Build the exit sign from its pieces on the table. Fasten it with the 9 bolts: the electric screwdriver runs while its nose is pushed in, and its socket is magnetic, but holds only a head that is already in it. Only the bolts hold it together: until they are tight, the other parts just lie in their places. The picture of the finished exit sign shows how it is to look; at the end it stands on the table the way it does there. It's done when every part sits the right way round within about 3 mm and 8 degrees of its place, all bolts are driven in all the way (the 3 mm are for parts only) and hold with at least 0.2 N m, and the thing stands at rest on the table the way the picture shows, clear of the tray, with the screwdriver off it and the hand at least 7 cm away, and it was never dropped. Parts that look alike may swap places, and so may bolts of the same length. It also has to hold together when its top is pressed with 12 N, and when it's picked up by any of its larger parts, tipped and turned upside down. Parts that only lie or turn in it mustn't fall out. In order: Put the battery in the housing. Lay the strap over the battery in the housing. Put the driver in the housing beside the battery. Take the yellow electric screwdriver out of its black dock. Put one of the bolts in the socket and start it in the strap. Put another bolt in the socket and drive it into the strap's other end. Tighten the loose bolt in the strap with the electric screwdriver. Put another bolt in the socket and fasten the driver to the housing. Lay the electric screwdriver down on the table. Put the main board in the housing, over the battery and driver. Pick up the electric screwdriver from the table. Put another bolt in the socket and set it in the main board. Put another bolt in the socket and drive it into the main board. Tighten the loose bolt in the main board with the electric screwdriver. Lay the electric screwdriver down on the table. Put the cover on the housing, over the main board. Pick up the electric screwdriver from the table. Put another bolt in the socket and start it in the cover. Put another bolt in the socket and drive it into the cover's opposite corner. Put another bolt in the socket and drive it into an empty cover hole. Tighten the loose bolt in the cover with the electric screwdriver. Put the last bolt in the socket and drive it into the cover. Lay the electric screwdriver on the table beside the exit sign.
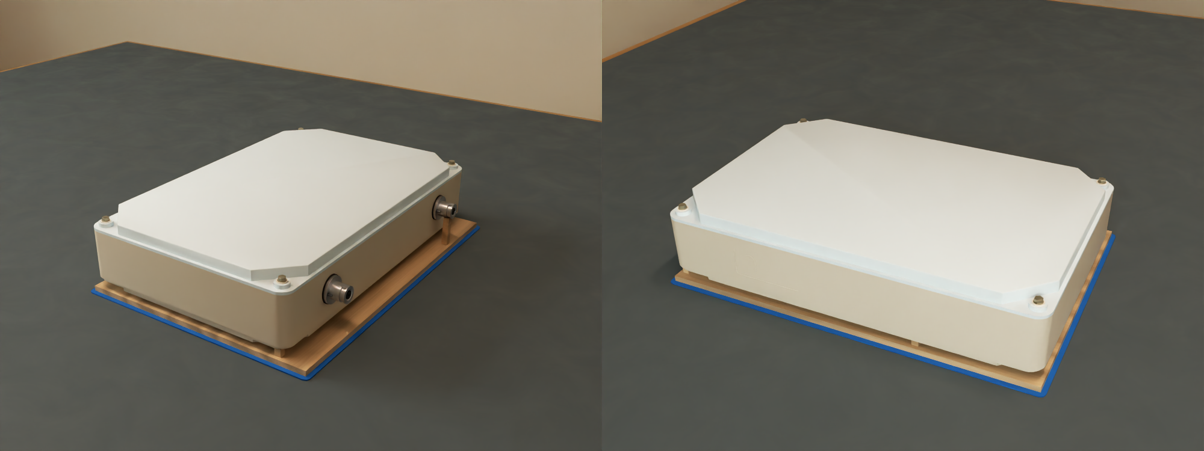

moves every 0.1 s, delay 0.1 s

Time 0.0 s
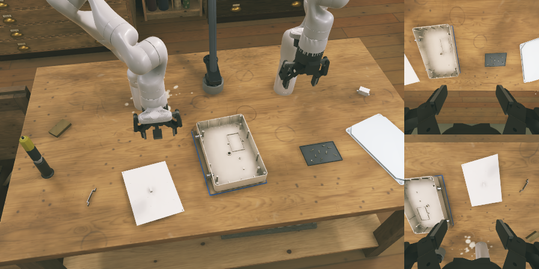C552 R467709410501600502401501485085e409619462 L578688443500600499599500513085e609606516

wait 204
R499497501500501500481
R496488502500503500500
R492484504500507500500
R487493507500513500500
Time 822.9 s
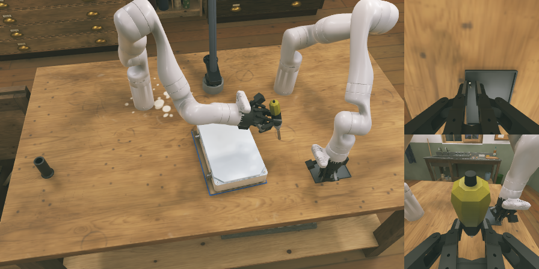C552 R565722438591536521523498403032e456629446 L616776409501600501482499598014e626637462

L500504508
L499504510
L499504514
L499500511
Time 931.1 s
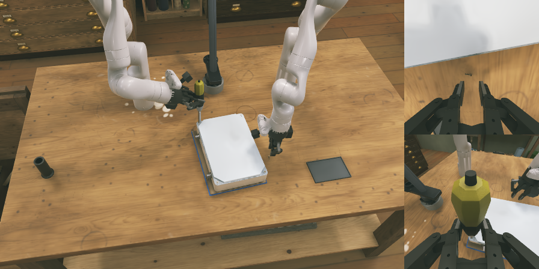C552 R497728467571559538548499412032e431611471 L570769435501600501495499600028e593623473

R499502500
hold
R501503500
hold
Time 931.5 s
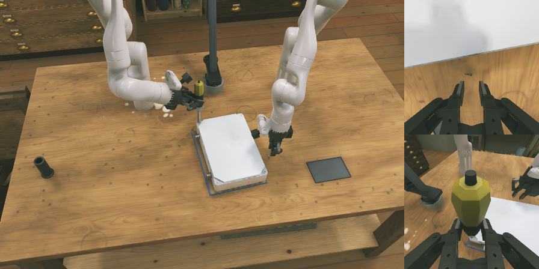C552 R497728467570559539548500413032e431612470 L570769435501600501495499600028e593623473

hold
R500502501
hold
hold
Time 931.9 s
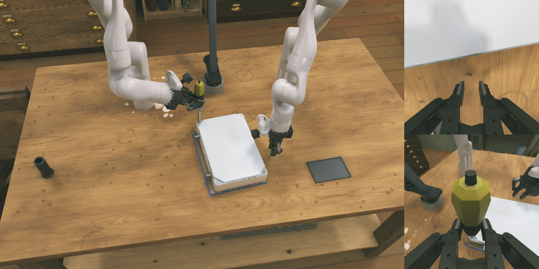C552 R497729467570560539549500413032e431612470 L570769435501600501495499600028e593623473

hold
hold
hold
hold
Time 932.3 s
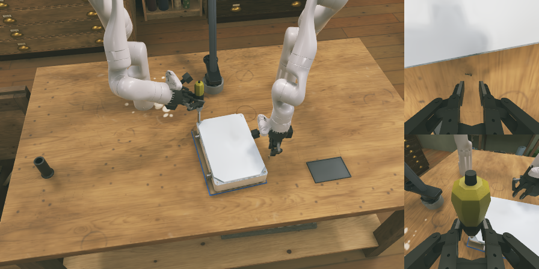C552 R497729467570560539549500413032e431612470 L570769435501600501495499600028e593623473

Re505501498
R500502500
hold
R500503500
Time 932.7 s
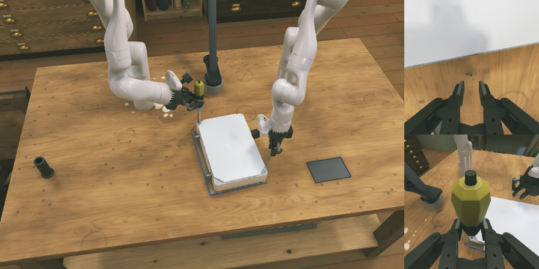C552 R497729467570560539549500413032e432612470 L570769435501600501495499600028e593623473

hold
hold
hold
R500503500
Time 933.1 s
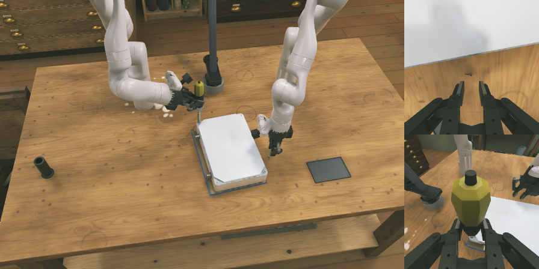C552 R497729467570559539549500413032e432612470 L570769435501600501495499600028e593623473

hold
hold
hold
hold
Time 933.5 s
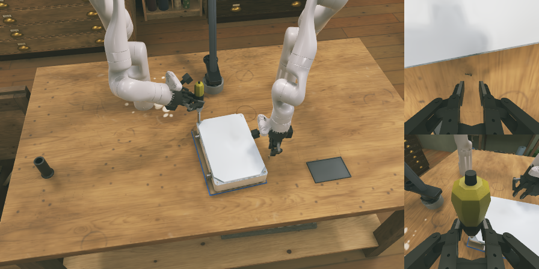C552 R497729467570559539549500413032e432612469 L570769435501600501495499600028e593623473

hold
hold
R500503501
hold
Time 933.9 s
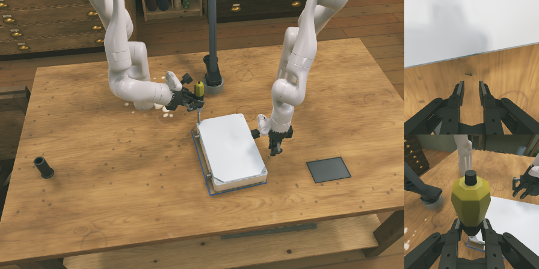C552 R497729467570559539549500413032e432612469 L570769435501600501495499600028e593623473

hold
hold
hold
hold
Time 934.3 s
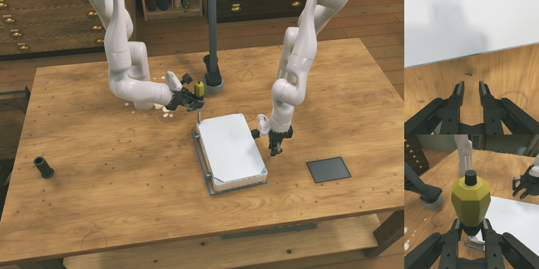C552 R497730467570560539549500413032e432612469 L570769435501600501495499600028e593623473

hold
hold
R501502500
hold
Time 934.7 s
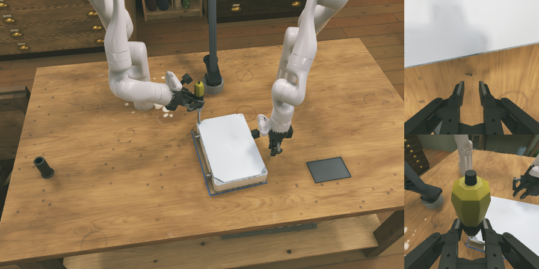C552 R497730467570560540549500413032e432612469 L570769435501600501495499600028e593623473

hold
hold
R500502500
hold
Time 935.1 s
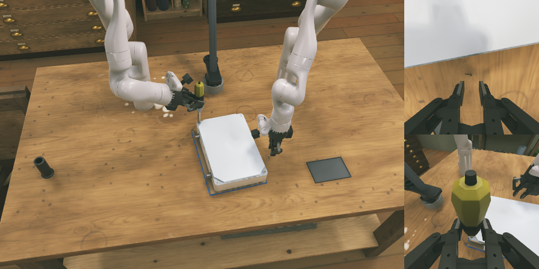C552 R497730467570560539549501413032e432612469 L570769435501600501495499600028e593623473

hold
hold
hold
hold
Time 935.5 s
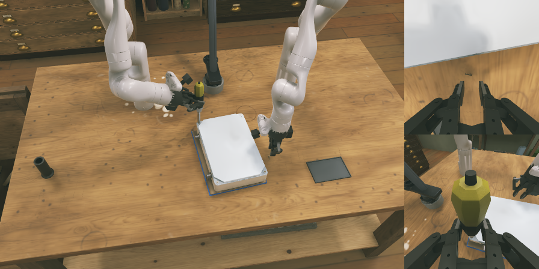C552 R497730467570560539549501413032e432612469 L570769435501600501495499600028e593623473

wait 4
R500501500
R500498500
R501495500
R501494501
R502484497
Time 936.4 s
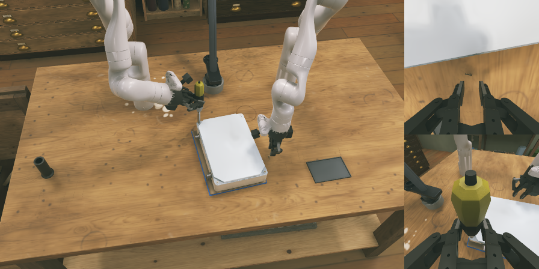C552 R497729467570560539548501413032e432612470 L570769435501600501495499600028e593623473

R504471492
R510469479
R518475468
R522482460
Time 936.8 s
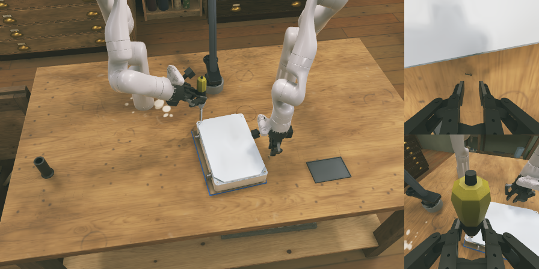C552 R500718461570560539548501412032e433609478 L570769435501600501495499600028e593623473

R522485457
R522487458
R522487461
R519488470
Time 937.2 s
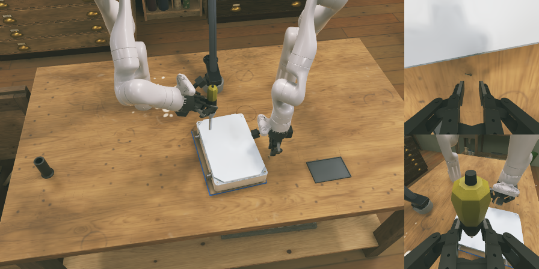C552 R509713443570560540549501413032e436612469 L570769435501600501495499600028e593623473

R513490480
R508494490
hold
R500499499
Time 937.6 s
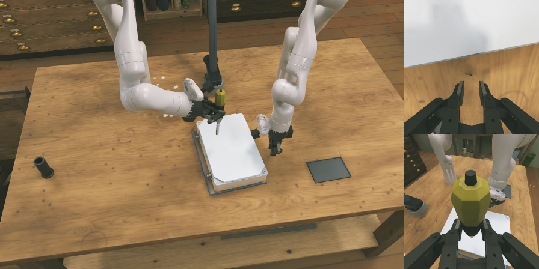C552 R514709436570560540549501413032e438614464 L570769435501600501495499600028e593623473

hold
hold
hold
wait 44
L499504498500502500497
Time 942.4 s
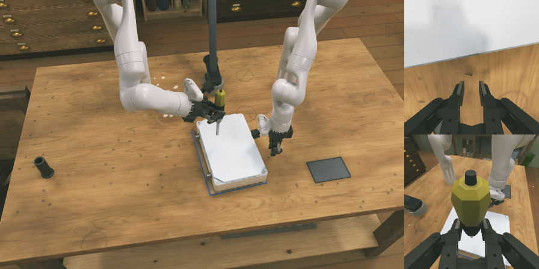C552 R514709436570559539549501413032e438614464 L570769435501600501495499600028e593623473

L498510495500504500500
L497514494500505500500
L498514495500504500500
L499512498
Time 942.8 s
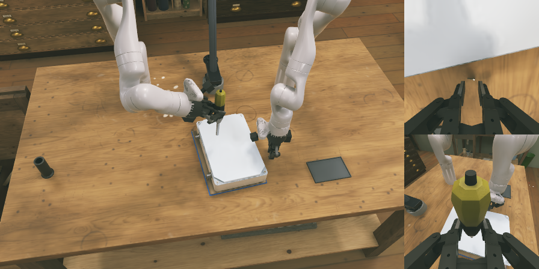C552 R514709436570560539549501413032e438614464 L569774433501600501501499600025e592625470

L499509499500501500500
L500506500
L501503501
L501502501
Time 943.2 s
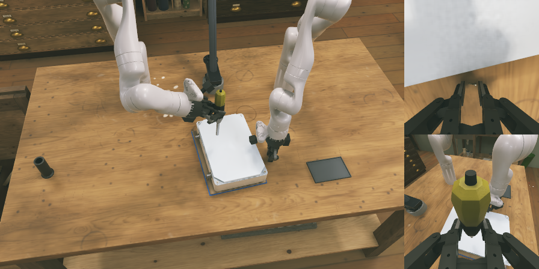C552 R514709436570559539549501413032e438614464 L569777433501600501502499600025e591628466

hold
hold
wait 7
L500500500500500500487
hold
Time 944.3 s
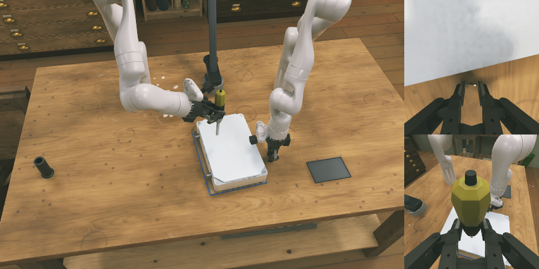C552 R514709436570559539549501413032e438614464 L569778433501600501502499600025e591628466

hold
hold
hold
L500500500500500500495
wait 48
L504495499
L509488498
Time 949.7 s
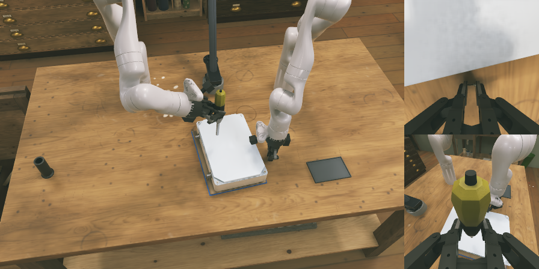C552 R514709436570559539549501413032e438614464 L569778433501600501502499600015e591628466

L521488495500498501500
L533495494500495501500
L537500493500489500500
L531500493500484500500
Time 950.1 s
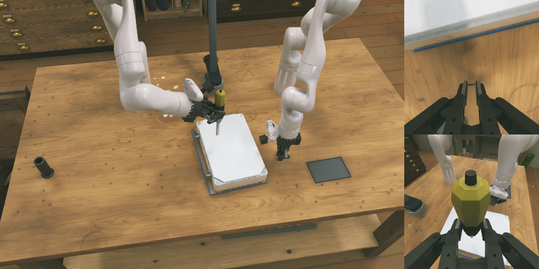C552 R514709436570559539548501413032e438614464 L580774431501600501497499600015e598626469

L524499494500481500500
L522499496500480500500
L519498496500481500500
L518498495500481499500
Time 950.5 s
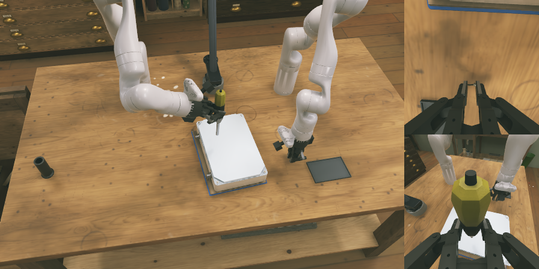C552 R514709436570559539549501413032e438614464 L590774429500600501469499595015e603626469

L518499495500481499500
L518500496500480500500
L518501496500480500500
L518501495500481500500
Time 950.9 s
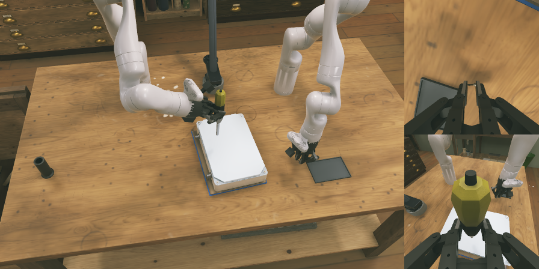C552 R514709436570559539549501413032e438614464 L599773427500600501443499582015e605626470

L517501495500481500500
L518501494500481500500
L517501495500481500500
L517501496500481500500e499502497
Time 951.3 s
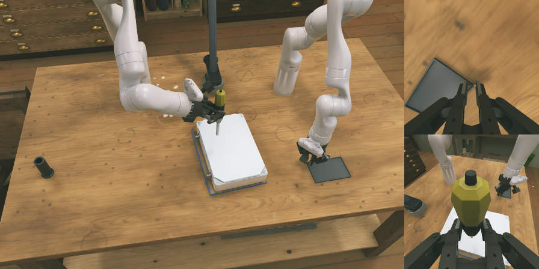C552 R514709436570559539549501413032e438614464 L606774425500600501422499563015e606627469

L518501497500481500500
L518500496500481500500
L518499495500480500500
L518499495500480500500
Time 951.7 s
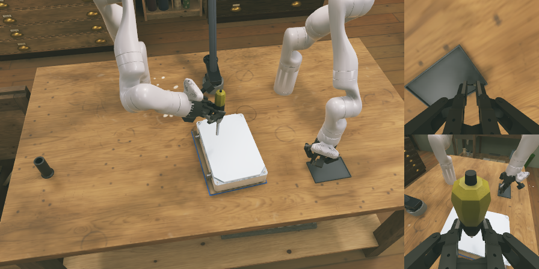C552 R514709436570559539549501413032e438614464 L614774424499600501408499538015e607628468

L518500495500481499500
L518500495500481499500
L515502497500484500500
L512505497500487500500
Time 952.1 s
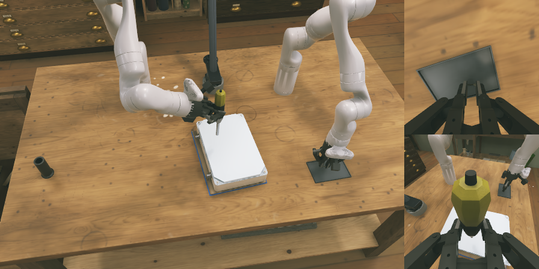C552 R514709436570559539549501413032e438614464 L622774422499600501401499510015e608629466

L508507498500492500500
L503507498
L500505499
L499503500
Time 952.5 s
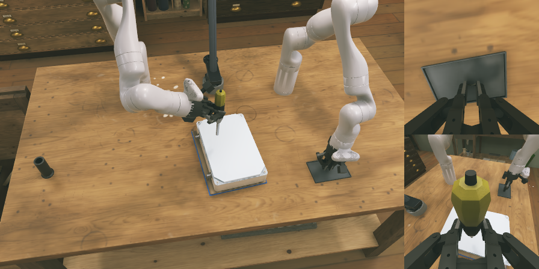C552 R514709436570559539549501413032e438614464 L624776421499600501400499501015e609631464

L499501500
hold
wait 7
L500500500500499500515
L500500500500499500511
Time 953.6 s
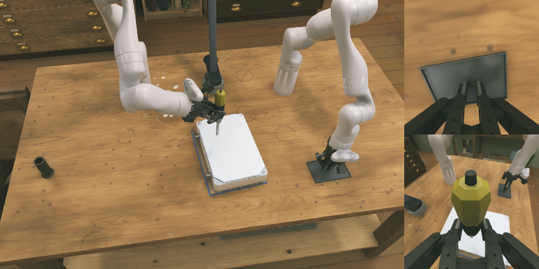C552 R514709436570559539549501413032e438614464 L624777421499600501400499501015e609631464

hold
hold
L500499500500501500483
L500492499500503500500
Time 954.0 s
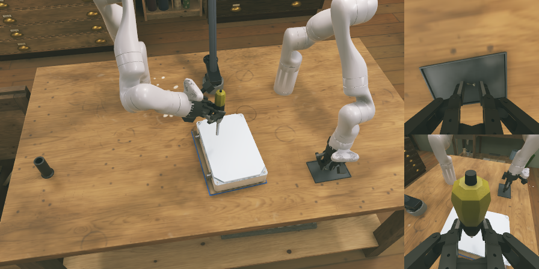C552 R514709436570559539549501413032e438614464 L624777421499600501400499500026e609631464

L499487498500506500500
L500488498500511500500
L500495500501517500500
L502498500500519500500
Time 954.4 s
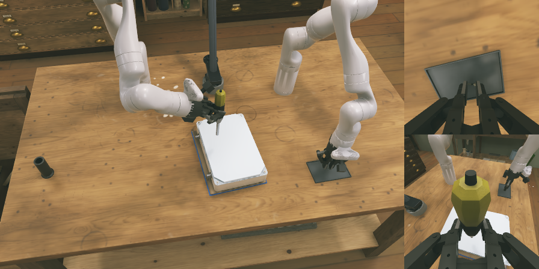C552 R514709436570559539549501413032e438614464 L624773421499600501400499510015e609629466

L501498499500519500500
L502499500501519500500
L501499499501519500500
L502499501501519500500
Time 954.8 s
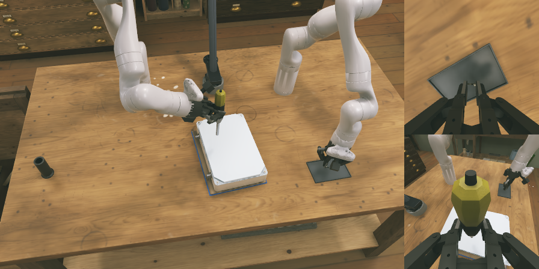C552 R514709436570559539548501413032e438614464 L624772420500600502407499538015e612629467

L501499500500519500500
L501499500500519500500
L501499501500519500500
L501499500500519500500
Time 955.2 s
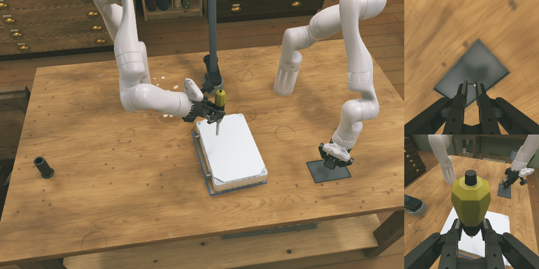C552 R514709436570559539548501413032e438614464 L625772420501600502422499562015e616629468

L502499499500519500500
L501498499501519500500
L501499500501519499500
L501499500500519499500
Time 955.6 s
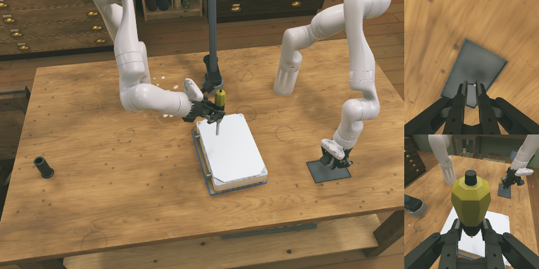C552 R514709436570559539548501413032e438614464 L625771419502600502443499582015e619629469

L501499500500519500500
L501498500500519500500
L501498500500519500500
L500499500500519499500
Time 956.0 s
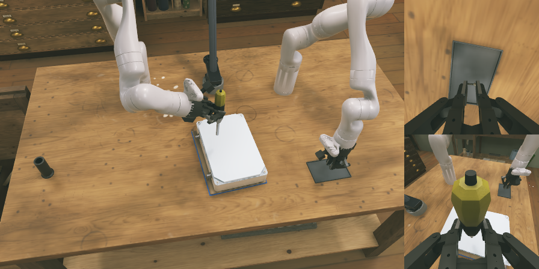C552 R514709436570559539549501413032e438614464 L625771419503600502468499595015e622629470

L501499500500519499500
L500501500500516500500
L501502501501512500500
hold
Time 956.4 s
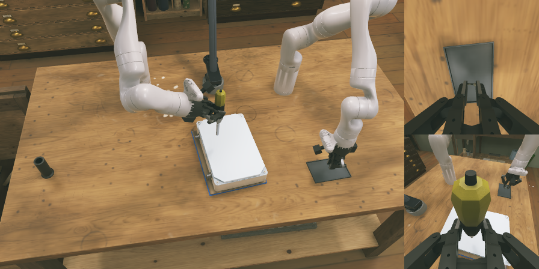C552 R514709436570559539549501413032e438614464 L625770419504600500494500600015e625629471

L500500499500502500500
hold
L500500500
hold
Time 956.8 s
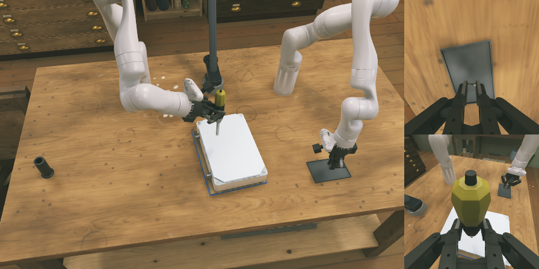C552 R514709436570559539549501413032e438614464 L625771419504600501500499600015e626630470

hold
L500500500
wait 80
L500501500500497500500
L500502501500490500500
L500503501500485501500
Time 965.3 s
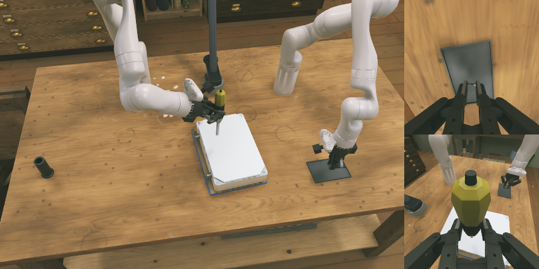C552 R514709436570559539549501413032e438614464 L625771419504600501497499600015e626630470

L500502501500482501500
L500503501499481501500
L499503501499481500500
L499503501500482501500
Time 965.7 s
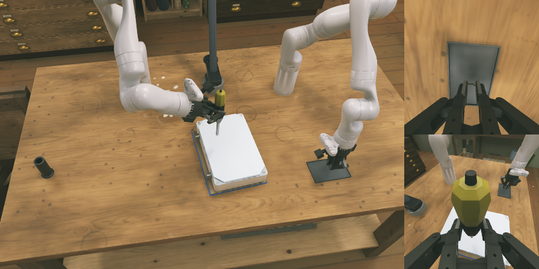C552 R514709436570559539549501413032e438614464 L626773420502600502470499595015e624630469

L499502501500482501500
L500503501500481501500
L499503501499481500500
L499503501499482500500e490500497
